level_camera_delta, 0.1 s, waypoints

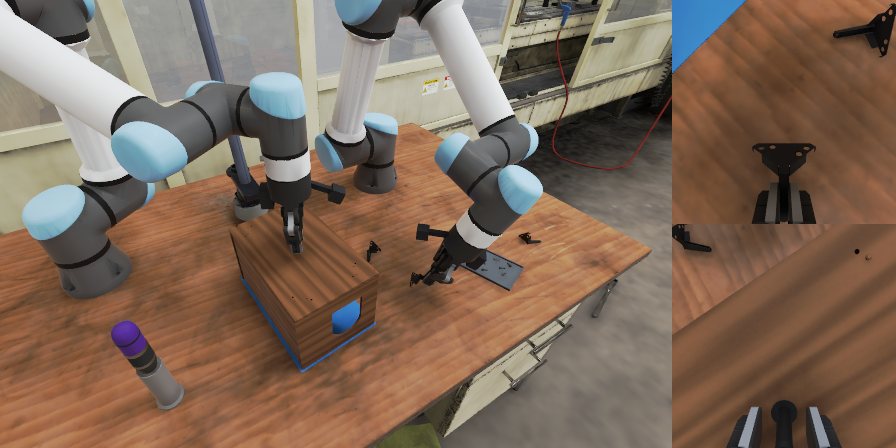R -84 440 496, 1 100 0, 5 0 -100, 30. L 208 581 518, -36 93 11, 29 0 96, 5. Camera 1394, -1 64 77, 100 2 0

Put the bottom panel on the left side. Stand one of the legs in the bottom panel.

R500479500500500500500 L497484498505495503495
